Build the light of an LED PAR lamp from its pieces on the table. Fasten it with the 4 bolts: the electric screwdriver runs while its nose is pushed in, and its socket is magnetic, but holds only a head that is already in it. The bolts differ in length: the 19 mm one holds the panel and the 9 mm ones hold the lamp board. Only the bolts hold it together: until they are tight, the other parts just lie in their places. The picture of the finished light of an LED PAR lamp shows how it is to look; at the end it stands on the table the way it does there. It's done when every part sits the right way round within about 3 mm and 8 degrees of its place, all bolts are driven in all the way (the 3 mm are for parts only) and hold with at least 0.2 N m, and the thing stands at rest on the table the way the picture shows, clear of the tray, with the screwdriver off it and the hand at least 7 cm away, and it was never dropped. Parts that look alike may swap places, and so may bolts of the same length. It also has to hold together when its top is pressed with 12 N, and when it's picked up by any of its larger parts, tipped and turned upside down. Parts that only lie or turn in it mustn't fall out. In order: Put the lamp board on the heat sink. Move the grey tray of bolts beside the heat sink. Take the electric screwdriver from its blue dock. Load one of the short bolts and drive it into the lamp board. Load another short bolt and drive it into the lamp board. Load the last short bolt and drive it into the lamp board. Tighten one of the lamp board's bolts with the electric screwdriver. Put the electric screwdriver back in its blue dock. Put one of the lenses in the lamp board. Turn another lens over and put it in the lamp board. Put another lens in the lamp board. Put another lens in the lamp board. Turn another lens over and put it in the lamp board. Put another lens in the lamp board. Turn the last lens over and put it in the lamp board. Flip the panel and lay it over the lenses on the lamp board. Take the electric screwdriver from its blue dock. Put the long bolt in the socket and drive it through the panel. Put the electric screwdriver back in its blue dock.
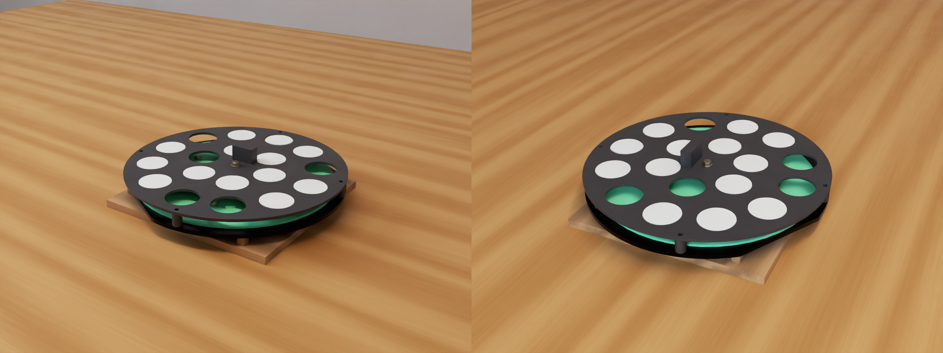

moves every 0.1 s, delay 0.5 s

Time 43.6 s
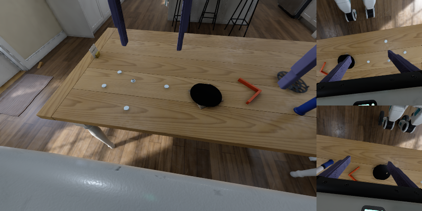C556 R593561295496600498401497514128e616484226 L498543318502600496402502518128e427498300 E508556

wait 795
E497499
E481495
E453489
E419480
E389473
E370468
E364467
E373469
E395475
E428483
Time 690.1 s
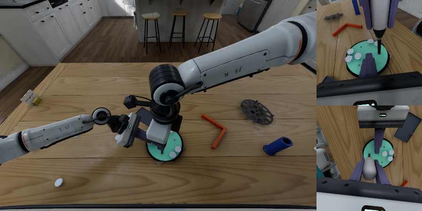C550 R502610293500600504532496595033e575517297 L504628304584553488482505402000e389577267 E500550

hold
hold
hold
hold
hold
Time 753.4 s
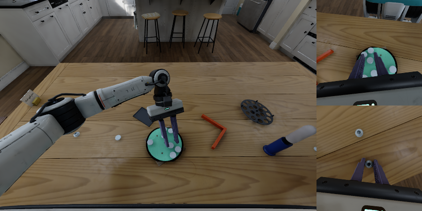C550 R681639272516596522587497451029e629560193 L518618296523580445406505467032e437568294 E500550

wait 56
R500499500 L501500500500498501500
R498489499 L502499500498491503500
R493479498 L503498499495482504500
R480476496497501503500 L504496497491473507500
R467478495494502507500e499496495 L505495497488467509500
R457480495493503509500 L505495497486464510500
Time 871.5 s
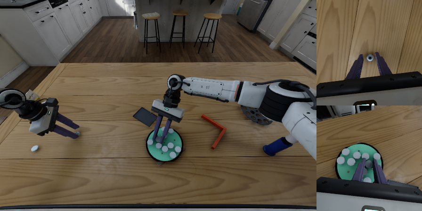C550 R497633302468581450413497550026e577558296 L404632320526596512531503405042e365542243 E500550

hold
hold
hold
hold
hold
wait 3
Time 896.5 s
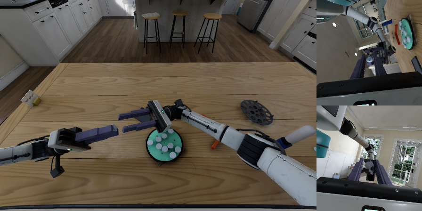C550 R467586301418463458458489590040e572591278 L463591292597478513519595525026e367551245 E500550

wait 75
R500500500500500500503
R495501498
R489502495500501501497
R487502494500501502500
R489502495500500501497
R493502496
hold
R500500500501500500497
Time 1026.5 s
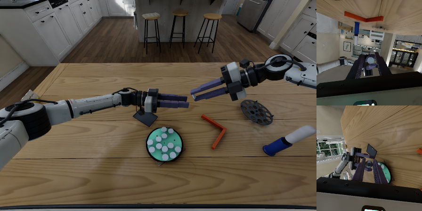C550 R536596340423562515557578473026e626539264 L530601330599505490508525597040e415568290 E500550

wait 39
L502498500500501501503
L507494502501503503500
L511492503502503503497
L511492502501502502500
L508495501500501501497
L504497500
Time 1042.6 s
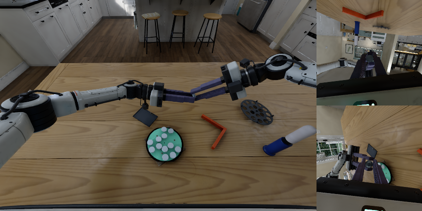C550 R536596340423562515557578474026e626539264 L535597331599509487511524597026e420564293 E500550

R531493499501501496500 L494504498502500500500
R543501502501502492503 L487510496505501501500
R548510504501503488500 L487512495517504502500
R549517505502503486497 L492511494530508504500
R550519506502504486500 L496510493537510504500
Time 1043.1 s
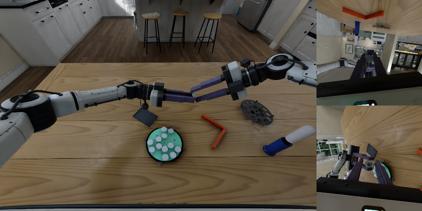C550 R539595340423562515557578473042e628538262 L535597331599509486511524597026e420564293 E500550

R550518506502504486497 L497510492538512504500
R550517506502504485500e503495493 L497511491538513503500
R550518506502503485500 L497510491538515502500
R550519507502504485497 L497511490537516501500
R550520507501504485500 L497510491536517501500
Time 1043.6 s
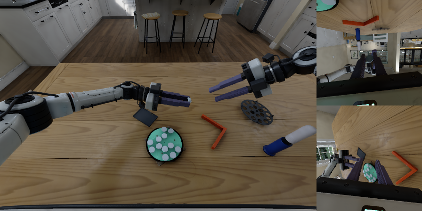C550 R563599341436575520569567473044e631536254 L530603330597518483519492598026e417564292 E500550

R549518507501504486500 L497510490535519500500
R549517507502504486500 L497510491535520499500
R550517507502503485497 L497510491534522499500
R551516507501503485500 L496509491533523498500
R551516508501504485500e498498505 L496510491532524497500
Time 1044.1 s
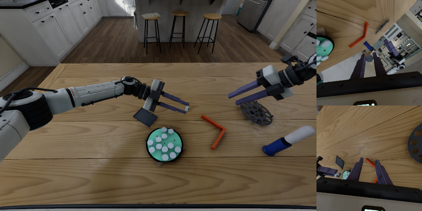C550 R592609345460588527583547469042e633536251 L528610329590536477542433560026e418562293 E500550

R550516508502504485500 L496510491532525497500
R544517506502503486500 L497509491531526496500
R536519504501503489500 L497509490529527496500
R522519503501502493503 L496509491527529496500
R509519501 L495509492527530495500
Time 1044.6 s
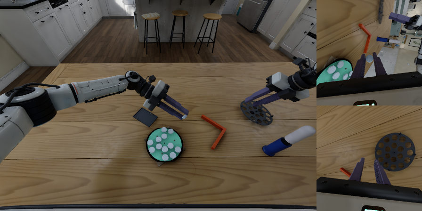C550 R620618349487594531590524464034e632537253 L527614327581551470550414488026e422560295 E500550

R503513500 L496509492526531494500
L496509491524532494500
R500500501500500500497 L496509491522533493500
L495510491521533493500
L496510491520534493500e512496504
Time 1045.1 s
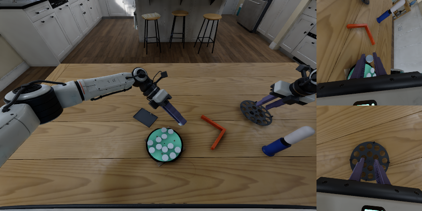C550 R639628351506594533592508460034e631540256 L528617323568564464519437424026e427559296 E500550

Re500497501 L496509492519535492500
L496508493517534493500
L496508494514532493500
L497514495509522495500
L498515497504510498500
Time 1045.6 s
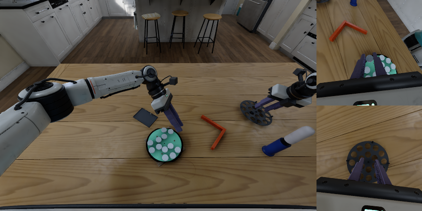C550 R640630351507594533592507460037e631541256 L528620316552574457460477411026e434558298 E500550

L499511498
R500499499500500500503 L500504499501501500500
L500501500
R500500500
R500500501500500500497
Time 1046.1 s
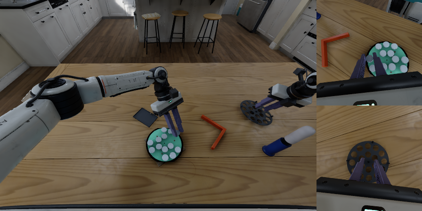C550 R640630351507594533592507460034e630539256 L526625310537580452419504442026e441558298 E500550

hold
hold
hold
hold
hold
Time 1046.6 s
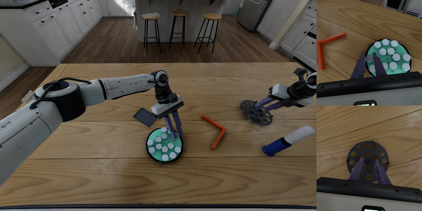C550 R640630351507594533592507460037e631539256 L526627309536580453417504444026e441558298 E500550

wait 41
L500502500
L500503500
L500504500
L501504500
L501503500
L500502500
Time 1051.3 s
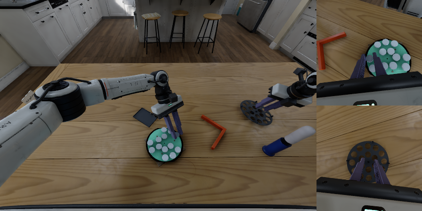C550 R640630351507594533592507460032e631539256 L526627310536580453418504444026e441558298 E500550

L500502500
L500503500
L500503500
L500502500
L500502500
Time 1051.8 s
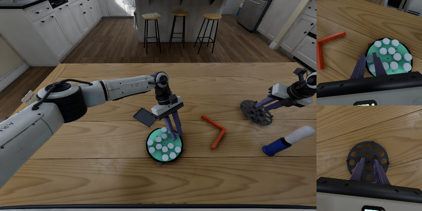C550 R640630351507594533592507460032e630539256 L526628310536580453418504444026e442559297 E500550

L500502500
L500500500
hold
hold
hold
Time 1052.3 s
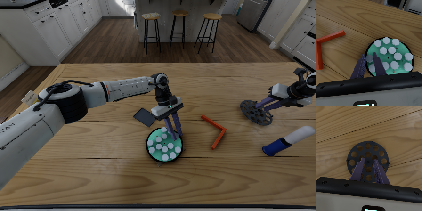C550 R640630351507594533592507460032e631539256 L526630310536580453417504444026e442560297 E500550

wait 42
L500500500500500500507
hold
hold
hold
hold
hold
hold
hold
hold
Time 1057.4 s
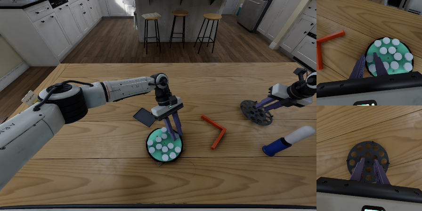C550 R640630351507594533592507460032e631539256 L526630310536580453418504444033e442560297 E500550

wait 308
L500498500
L500491500
L499483500500499500503
L497477498500497501500
L494477497501492504497
L490486494502481509500
L486496492503471512497
L484500491504467511500
L484501490503465510500
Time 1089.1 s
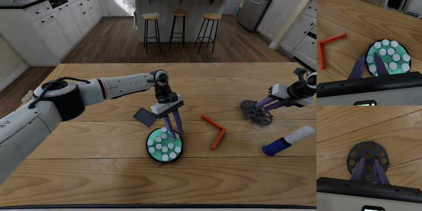C550 R640630351507594533592507460032e630539256 L526623309537581454419504442033e439557298 E500550

L483502490503464508497
L482502491503464507500
L482502491503464505500
L483503491503465503500
L486505492503469501497
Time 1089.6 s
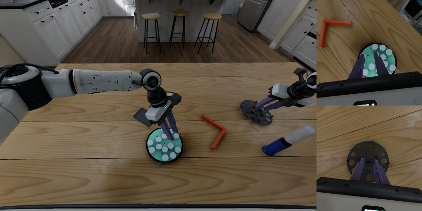C550 R640630351507594533592507460032e631539256 L518621307538590479459497409033e421546298 E500550

L489507495503475500500e494501498
L493512497501486499497
L496513498
L498508499500499500497
hold
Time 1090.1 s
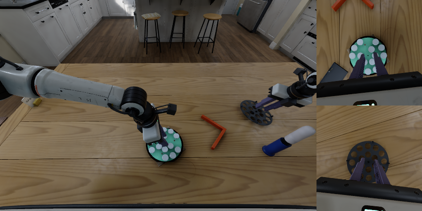C550 R640630351507594533592507460032e631539256 L508622304535593511522503402027e412538295 E500550

L500500500500500500497
hold
L500500500500500500497
hold
L500500500500500501497
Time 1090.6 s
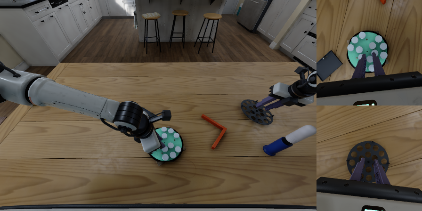C550 R640629351507594533592507460032e631539256 L505625303534592516534504406021e411540295 E500550

hold
L501500500500500500497
hold
L500500500500500500497
hold
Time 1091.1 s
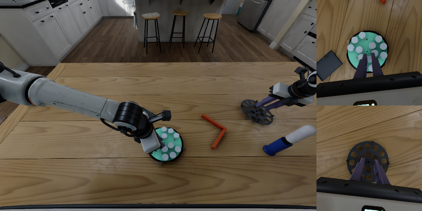C550 R640629351507594533592507460032e631539256 L505625303534593516534504406012e411540295 E500550

hold
hold
hold
hold
hold
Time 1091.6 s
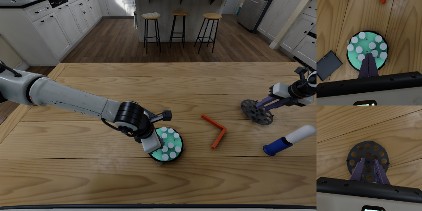C550 R640629351507594533592507460032e631539256 L505625303534593516534504406000e411540295 E500550

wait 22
L500501500
L500503500
L500504500
L500505500
L500504500
L500503499
L500503499
L500503500
L500502501
L500503501
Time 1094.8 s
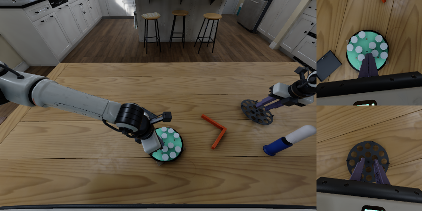C550 R640629351507594533592507460032e631539256 L505627303534593516534504406000e412541295 E500550

L500500500
hold
hold
hold
hold
hold
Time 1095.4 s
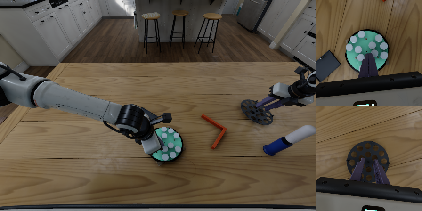C550 R640629351507594533592507460032e631539256 L505628303534593516534504406000e412542295 E500550

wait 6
L500501501
hold
L499501501
hold
L499500502
L499501502
hold
hold
L500499500500500500516
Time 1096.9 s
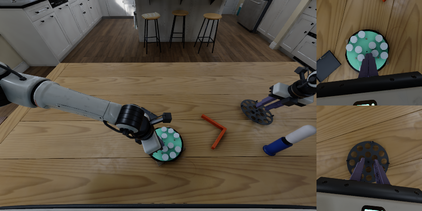C550 R640629351507594533592507460032e631539256 L505628303534593516534504406000e412542295 E500550

L500494500
L500489501500500500540
L500488500500500500536
L500491499
hold
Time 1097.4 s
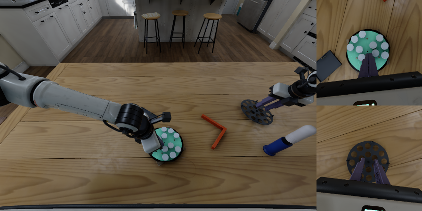C550 R640629351507594533592507460032e631539256 L505628304534593516534504406000e411542295 E500550

hold
hold
hold
hold
hold
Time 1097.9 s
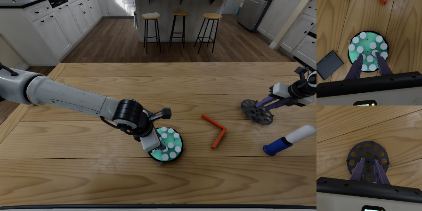C550 R640629351507594533592507460032e631539256 L505623304534593516534504406044e410539295 E500550

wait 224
R500502501500500500494
R499508502501500500500
R499512503501500501500
R500512503
R499510502
R499509501501500500494
R499508500
R499504500500500500496
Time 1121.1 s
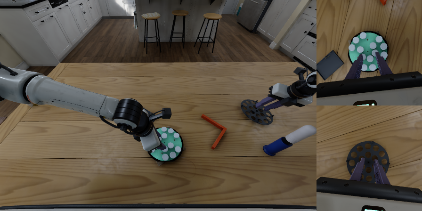C550 R640631352507594534592508460032e630540257 L505623304534593516534504406044e410539295 E500550

hold
hold
R500500500500500500494
hold
R500500500500500500497
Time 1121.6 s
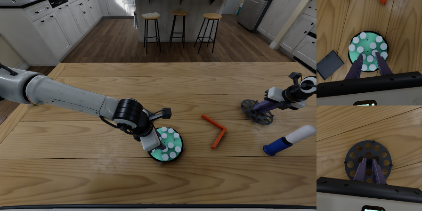C550 R639636353506594535591509460016e629541258 L505623304534593516534504406044e410539295 E500550

hold
hold
hold
R500500500500500500497
hold
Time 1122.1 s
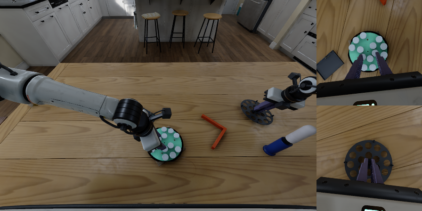C550 R639636353506594534591509460009e629541259 L505623304534593516534504406044e410539295 E500550

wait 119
R500498500 L501499501500499499500
R500489500 L502496502498495497500
R498478501 L503493503495490494500
R492471502500502503500 L504490505491484490500
R484470503500504507500 L506487507488480487500
R470472505499508512500 L507485508487478486500e481506490
R457474507499511517500e498493503 L507484508486478486505
